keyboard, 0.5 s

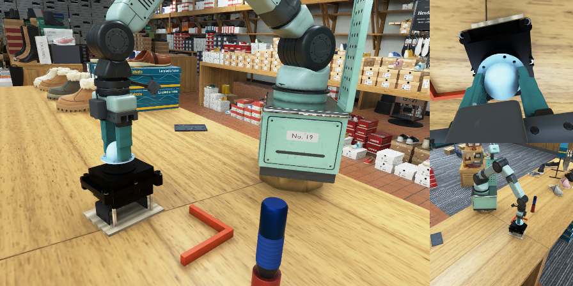R -201 229 604, -1 100 0, -74 0 68, 45. Camera 389, 1 32 95, 100 -4 0

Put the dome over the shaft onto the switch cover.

> d1 f15 w1 x3
